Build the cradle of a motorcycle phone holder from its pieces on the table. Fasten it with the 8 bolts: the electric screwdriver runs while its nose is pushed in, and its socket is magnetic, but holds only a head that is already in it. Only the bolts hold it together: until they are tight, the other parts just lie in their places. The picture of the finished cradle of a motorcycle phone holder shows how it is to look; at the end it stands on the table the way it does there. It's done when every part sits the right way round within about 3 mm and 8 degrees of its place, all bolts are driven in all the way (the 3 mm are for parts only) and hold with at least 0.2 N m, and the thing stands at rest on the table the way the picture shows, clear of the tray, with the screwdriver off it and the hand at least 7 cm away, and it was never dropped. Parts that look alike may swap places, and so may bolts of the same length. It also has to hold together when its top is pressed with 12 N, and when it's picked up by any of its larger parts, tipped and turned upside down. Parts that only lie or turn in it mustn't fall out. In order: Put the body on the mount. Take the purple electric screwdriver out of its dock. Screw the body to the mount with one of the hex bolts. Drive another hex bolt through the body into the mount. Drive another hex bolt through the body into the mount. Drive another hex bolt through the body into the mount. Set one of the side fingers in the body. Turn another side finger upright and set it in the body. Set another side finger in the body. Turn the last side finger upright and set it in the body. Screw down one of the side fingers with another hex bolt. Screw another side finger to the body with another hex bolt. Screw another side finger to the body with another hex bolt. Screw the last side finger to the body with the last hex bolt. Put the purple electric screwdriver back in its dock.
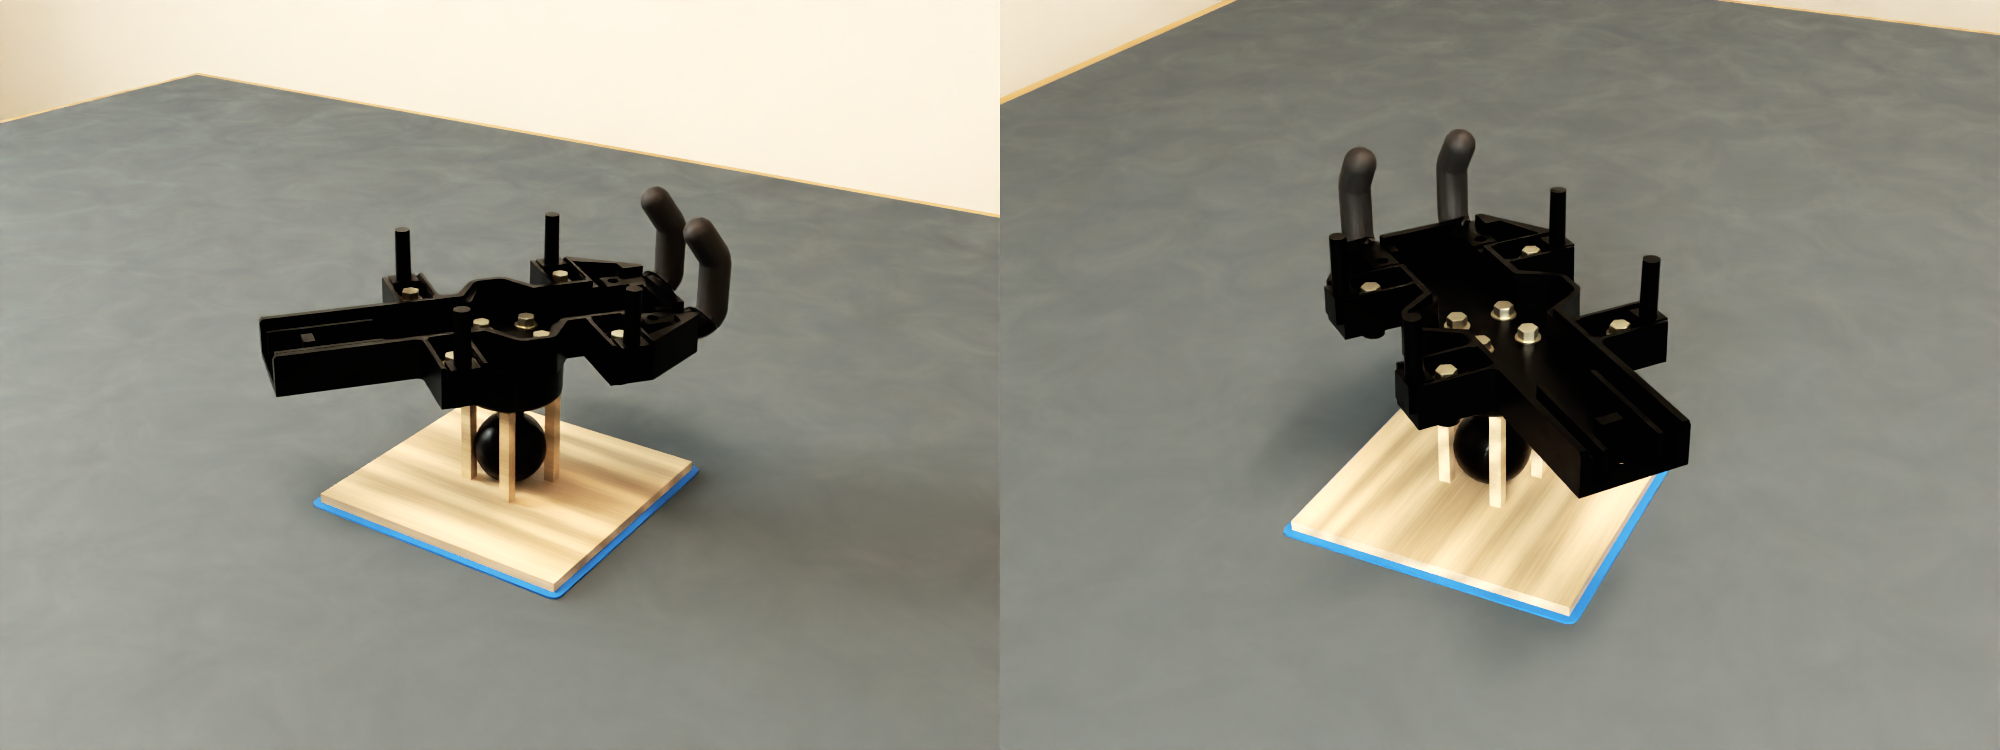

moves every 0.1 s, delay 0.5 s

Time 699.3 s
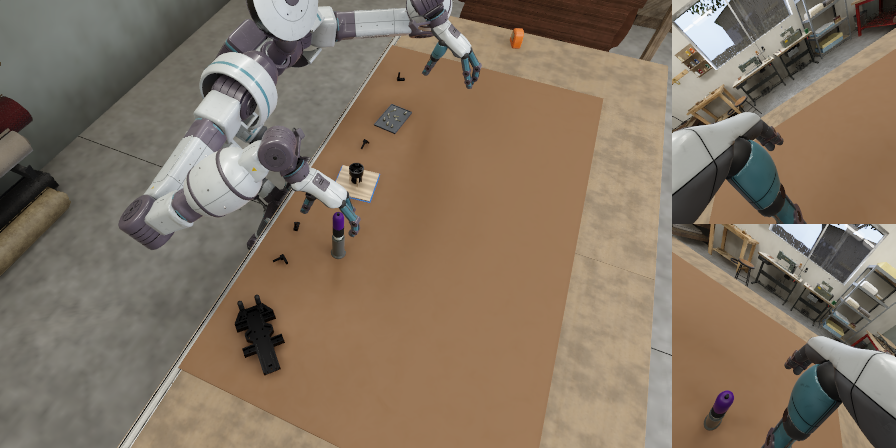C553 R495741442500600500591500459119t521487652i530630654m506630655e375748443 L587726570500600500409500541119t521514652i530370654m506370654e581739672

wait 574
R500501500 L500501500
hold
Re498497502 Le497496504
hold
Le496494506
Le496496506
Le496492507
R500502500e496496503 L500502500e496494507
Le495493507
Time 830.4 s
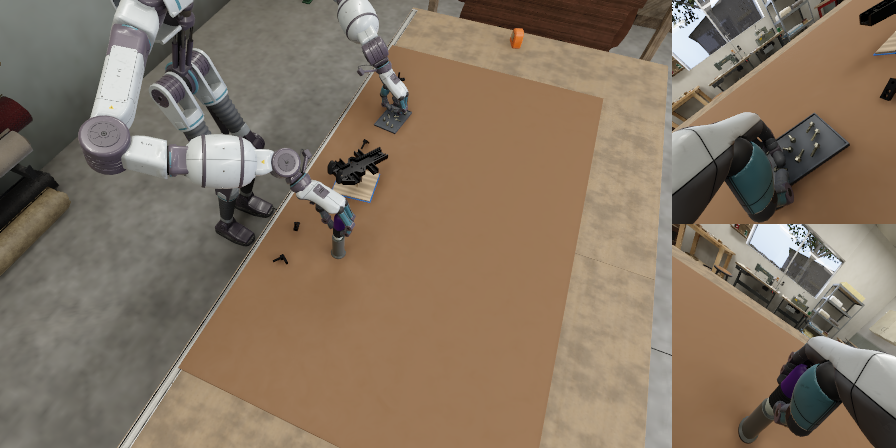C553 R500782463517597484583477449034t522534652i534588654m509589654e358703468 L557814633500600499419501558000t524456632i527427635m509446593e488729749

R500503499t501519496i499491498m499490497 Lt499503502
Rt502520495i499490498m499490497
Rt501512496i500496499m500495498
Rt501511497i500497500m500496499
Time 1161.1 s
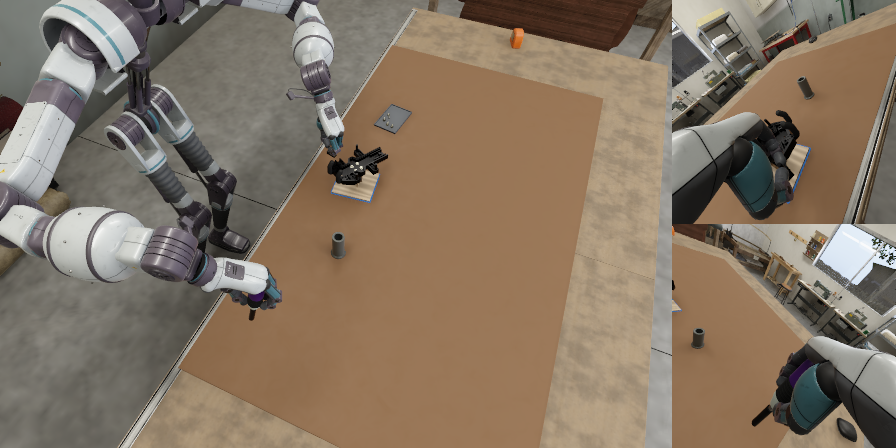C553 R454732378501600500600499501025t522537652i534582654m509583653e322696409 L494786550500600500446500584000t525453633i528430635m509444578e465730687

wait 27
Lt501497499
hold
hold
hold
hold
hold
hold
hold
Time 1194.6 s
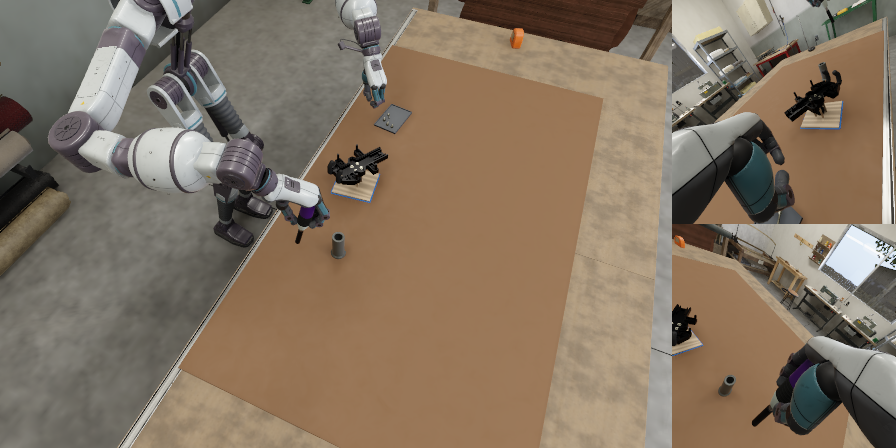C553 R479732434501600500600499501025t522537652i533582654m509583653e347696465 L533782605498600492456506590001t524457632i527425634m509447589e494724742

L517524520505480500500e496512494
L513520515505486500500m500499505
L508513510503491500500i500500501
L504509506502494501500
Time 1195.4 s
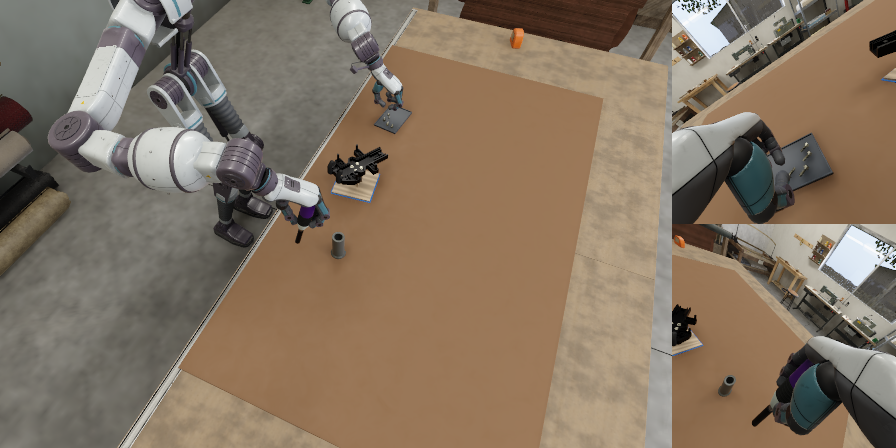C553 R479732434501600500600499501025t522537652i533582654m509583653e347696465 L550804627500600498410501543002t524458633i527425635m509446593e484734747

L500500500
hold
hold
hold
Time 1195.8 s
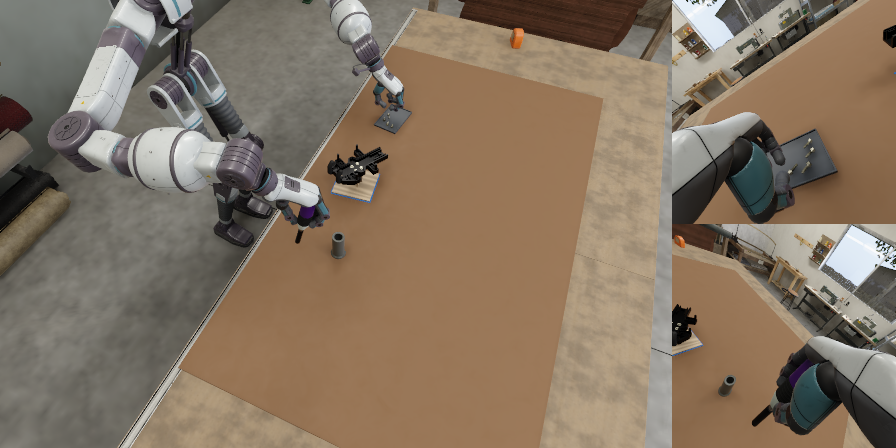C553 R479732434501600500600499501025t522537652i533582654m509583653e347696465 L550806628499600499408500540003t524458633i527425636m509445593e484736746

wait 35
Li500501500
L499501499499500501500t500499500i500501499
L499502497497500502500t500497499i500503498m500500497
L498504494495500503500t500496498i500504498m500501496
L497506491493499504500m500501496
L496509490492499504500t500498500i500502500m500500496
L496510490492499504500t500502502i500498502m500500503
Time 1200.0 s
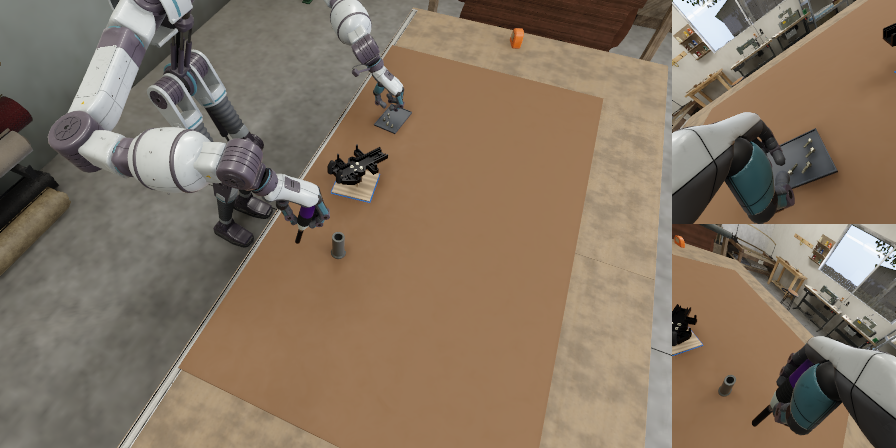C553 R479732434501600500600499501025t522537652i533582654m509583653e347696465 L550806628500600499408500540002t524458633i527426636m509445593e484736746

L496511492493500503500t500502502m500500503
L498512495495500502500
L499511498m499499502
L499508499
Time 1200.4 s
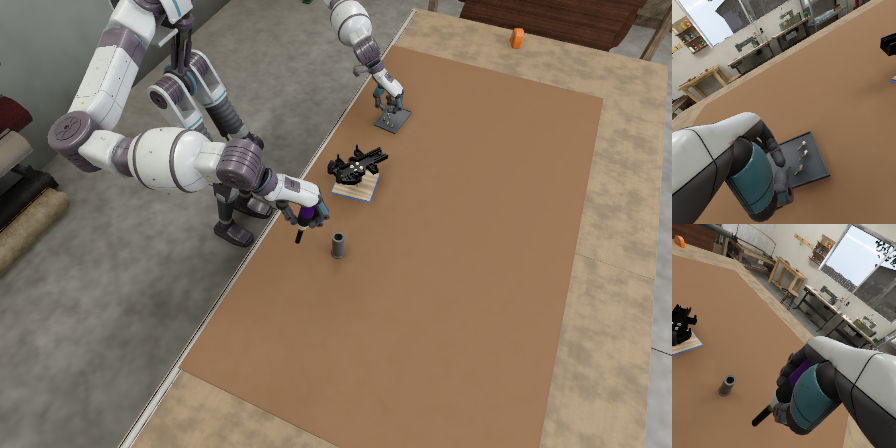C553 R479732434501600500600499501025t522537652i533582654m509583653e347696465 L549808625495600492408499539000t524455631i527430634m509446589e483737745

L500506500
L501504500
L502504500
Rt502523492 L502503499
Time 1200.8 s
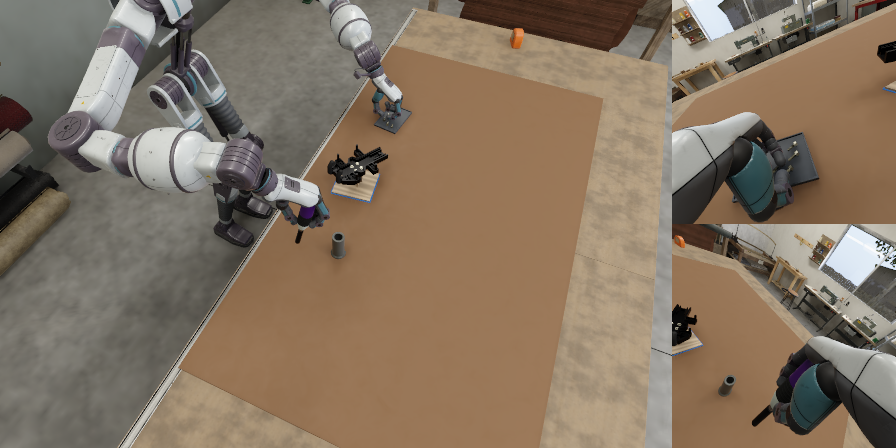C553 R479732434501600500600499501025t522537652i533582654m509583653e347696465 L548813621491598484408498539000t524456633i527428635m509446591e481740745

L502503499
L502503500
Lt499501501
Li499499500
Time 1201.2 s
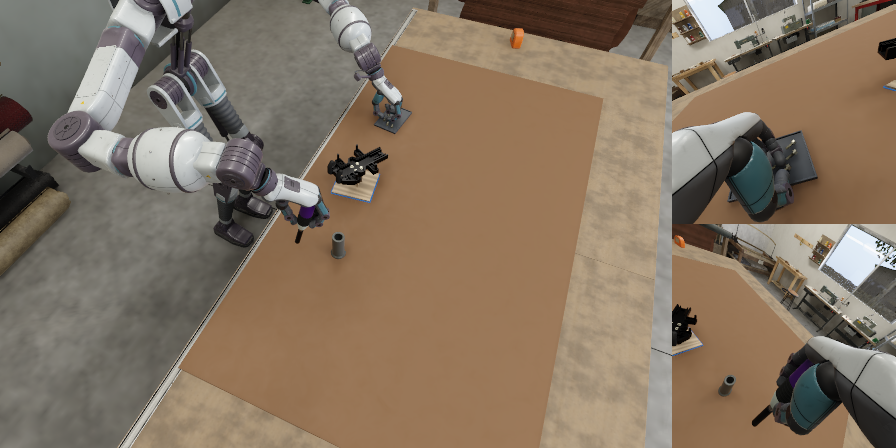C553 R479732434501600500600499501025t522537652i533582654m509583653e347696465 L548814621491598483408498539000t524456633i527427636m508445593e481741744

L500502500
hold
hold
Lt499501501
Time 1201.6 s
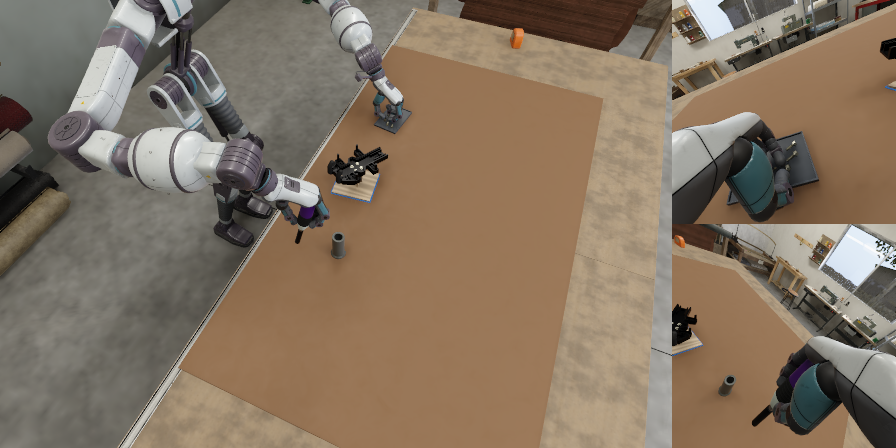C553 R479732434501600500600499501025t522537652i533582654m509583653e347696465 L549815621491598483408498539000t525456633i527427635m508445593e481741743

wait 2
Lt500496498i501504498m500500498
Lt500493497i501507497m501501496
Lt501491496i502509496
Lm500500496
Lt501494499i501506498m500500496
Lm500500496
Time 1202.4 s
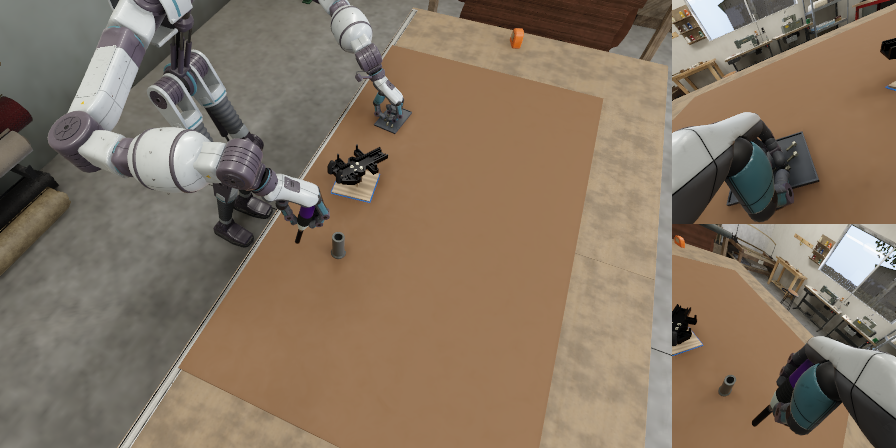C553 R479732434501600500600499501025t522537652i533582654m509583653e347696465 L549815620491598483408498539000t524456633i527427635m508445593e481741743

Lt501494498m500500496
Lt501493497i501508496m500500496
Lm500500496
L500499500m500500497
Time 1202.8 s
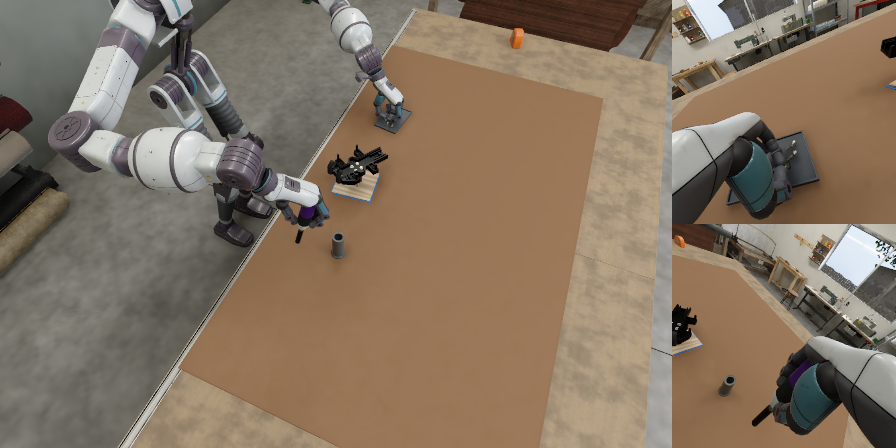C553 R479732434501600500600499501025t522537652i533582654m509583653e347696465 L549815621491598483408498539000t525451631i528432634m509446588e481741743

L500497500m500499497
L500493500
L500488500m500499499
L500489500
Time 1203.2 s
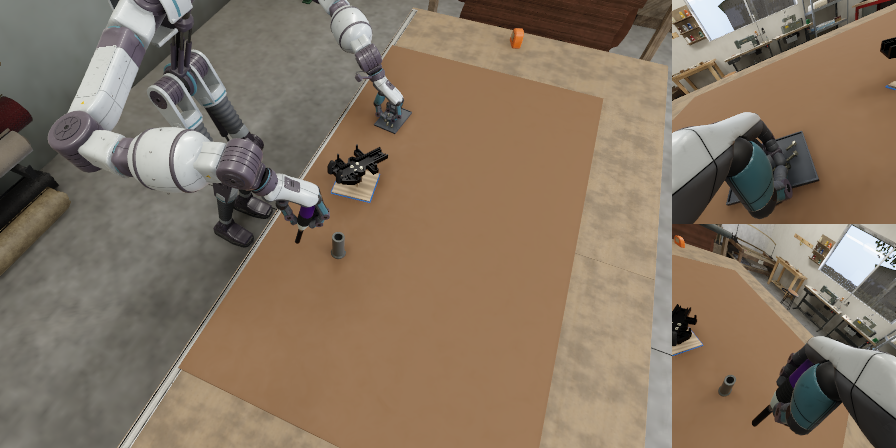C553 R479732434501600500600499501025t522537652i533582654m509583653e347696465 L549815620491598483408498539000t524450631i527432634m509446583e481741743

hold
L500499501
hold
hold
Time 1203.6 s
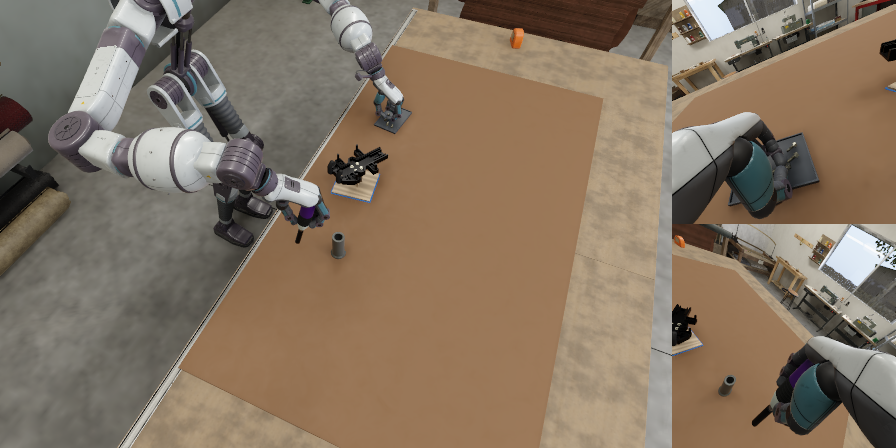C553 R479732434501600500600499501025t522537652i533582654m509583653e347696465 L549813620491598483408498539000t524450632i528432635m509445579e481741744

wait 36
Lt501493497
hold
hold
R501499502 L500499500
R503499507 L500495500498502501500
R506498514 L500490500496505503500
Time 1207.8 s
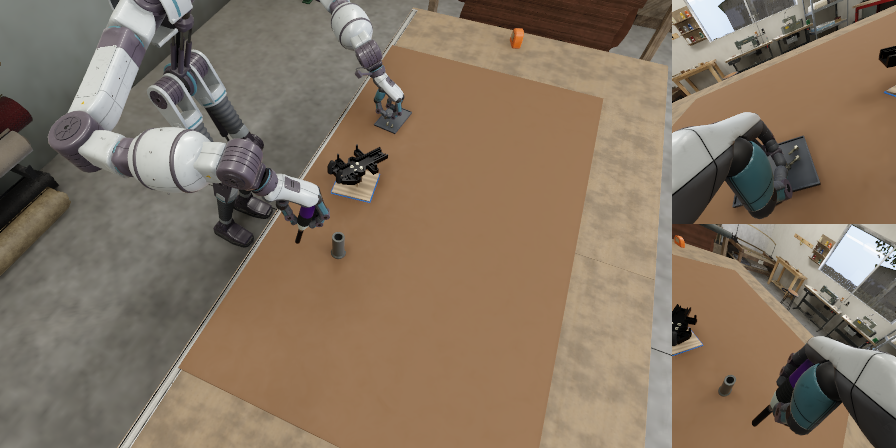C553 R479732434501600500600499501025t522537652i533582654m509583653e347696465 L549811621491598483408498539000t524450632i528432635m509445579e482740744

R511498524 L501483499493508505500
R516498533500500499500 L500477494491511507500e510479508
R520499541 L498473486488513508500
R522499546501499499500 L497470477486515509500
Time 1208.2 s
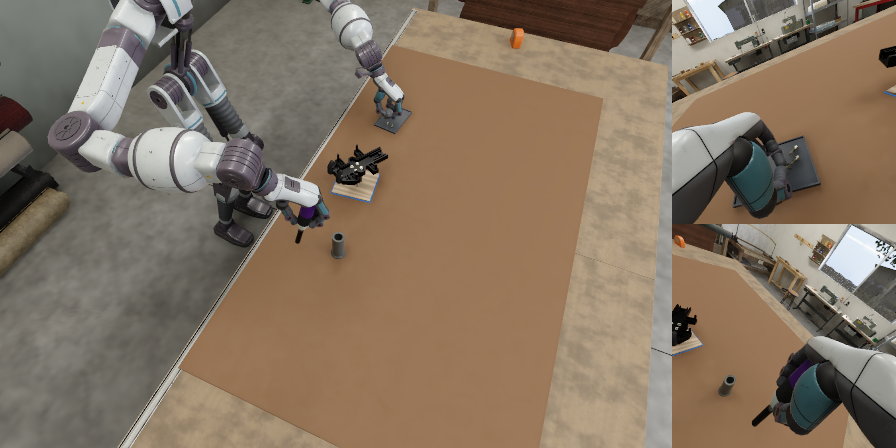C553 R479732434501600500600499501025t522537652i533582654m509583653e347696465 L549811621491598483408498539000t524450632i528432635m509445579e482740744

R522499549 L495469469485516510500
R522498549501499499500 L495469464485516511500
R523497550e519508501 L493471462485514512500
R523497550501500499500 L493473463484512514500
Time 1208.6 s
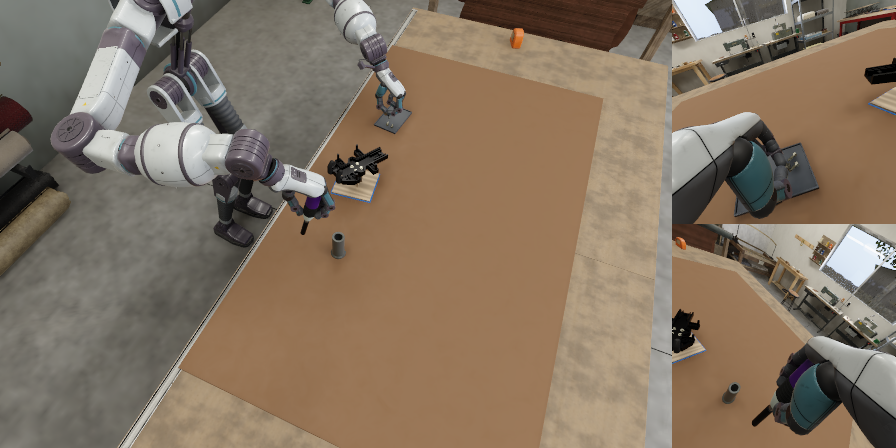C553 R483732443501600500600499501025t522537652i533582654m509583653e348697465 L549804619483596477413497549000t524450632i528432635m509445579e484734747

R523496550 L493477464483509517500
R523497549501499499500 L494482465482506520500
R524496548 L494483466481503523500
R524494547 L494483467481502525500
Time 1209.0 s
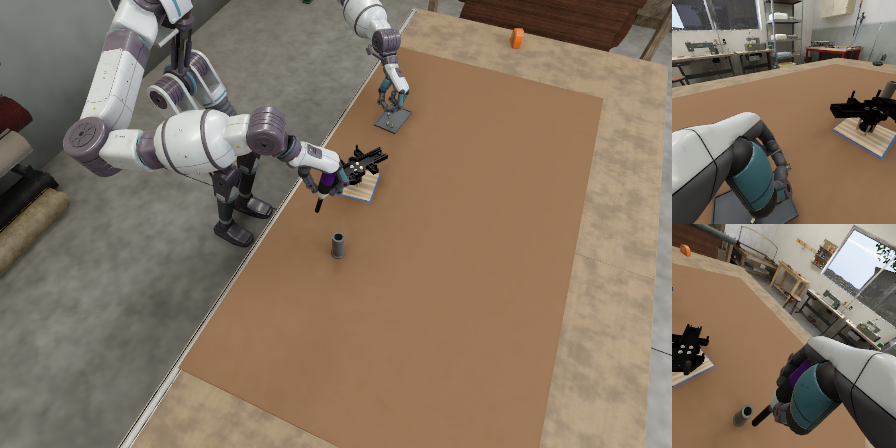C553 R492731462502600501600498502025t522537652i533582654m509583653e355701465 L546792607465587465425497567000t524450632i528432635m509445579e490731743

R523493548501500498500e533508505 L494485470482501525500
R522494548 L494485474482501525500
R522494548 L496483480481501525500
R523493548500499499500 L498482486482501525500e488525469
